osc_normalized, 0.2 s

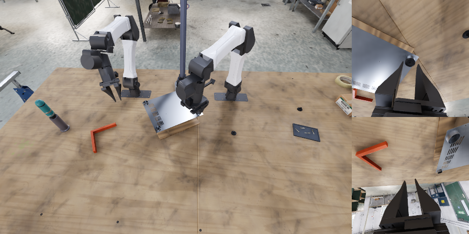R 283 -291 178, 54 26 -80, -41 91 3, 22. L 269 99 114, 6 -6 -100, 70 72 0, 34. Camera 806 51 719, -62 -8 -78, -8 100 -4

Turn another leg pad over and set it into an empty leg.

[0.005, 0.057, 0.002, 0.117, -0.030, -0.058, 0.40, 0.016, 0.026, 0.104, -0.005, -0.003, 0.038, 0.11]
